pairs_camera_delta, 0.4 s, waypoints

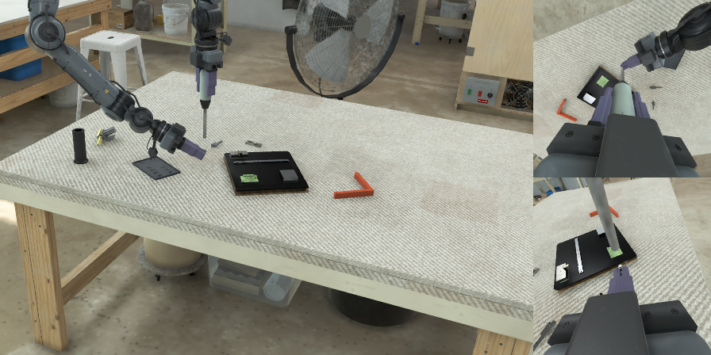R -203 -73 1877, 86 49 15, -10 44 -89, 2. L -178 -259 1782, -6 89 45, -66 -37 66, 35. Base. Camera 1663, 6 -89 -45

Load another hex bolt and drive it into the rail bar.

R: position x=-1 y=-33 z=-16 rotation rx=-0.5 ry=+9.1 rz=+4.8 grip=-1 | L: position x=+0 y=-1 z=+0 rotation rx=+0.0 ry=+0.0 rz=-0.1 grip=-34
